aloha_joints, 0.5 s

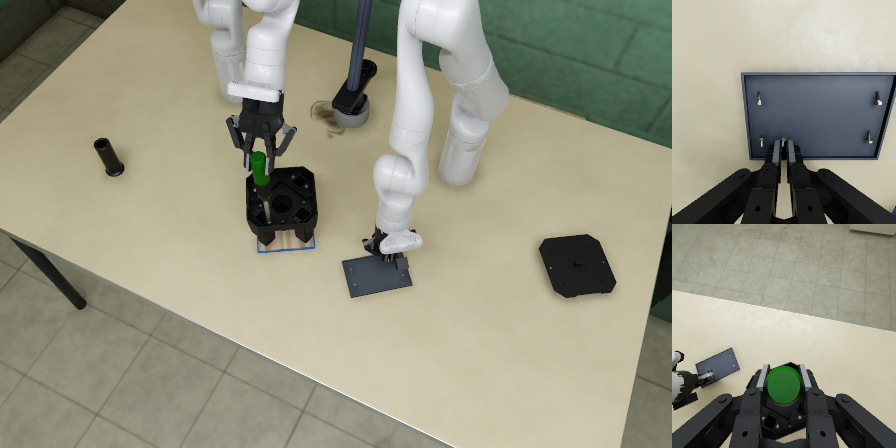R joints 19 17 -42 95 41 55 115, 460 8 1095, 51 11 -85, 21 -98 -1, 31. L joints 19 33 11 130 -19 18 -30, 375 268 788, 0 0 -100, 62 -79 0, 6. Camera 1017 433 1987, -47 -22 -85, -43 90 1
[0.333, 0.581, 0.187, 2.276, -0.334, 0.306, -0.521, 0.07, 0.338, 0.289, -0.724, 1.658, 0.715, 0.964, 2.012, 0.36]

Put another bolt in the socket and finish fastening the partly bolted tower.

[0.331, 0.584, 0.184, 2.276, -0.335, 0.302, -0.520, 0.01, 0.339, 0.288, -0.725, 1.658, 0.716, 0.965, 2.011, 0.00]
